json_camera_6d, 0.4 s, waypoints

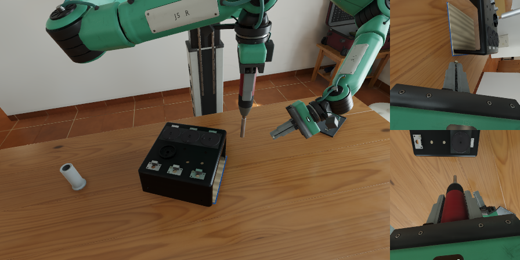R 124 -96 513, 8 74 67, 10 -68 73, 36. L 264 15 705, -81 52 29, -57 -81 -16, 2. Camera 624, -8 -74 -67
{"right": {"position": [0.124, -0.096, 0.513], "rotation": [-0.992, -0.011, 0.123, 0.098, -0.678, 0.729], "gripper": 0.036}, "left": {"position": [0.264, 0.015, 0.705], "rotation": [-0.150, 0.288, -0.946, -0.570, -0.807, -0.155], "gripper": 0.002}}

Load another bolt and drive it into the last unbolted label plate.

{"right": {"position": [0.123, -0.097, 0.512], "rotation": [-0.992, -0.009, 0.126, 0.099, -0.671, 0.735], "gripper": 0.000}, "left": {"position": [0.208, 0.025, 0.674], "rotation": [-0.243, -0.209, -0.947, -0.337, -0.897, 0.285], "gripper": 0.000}}
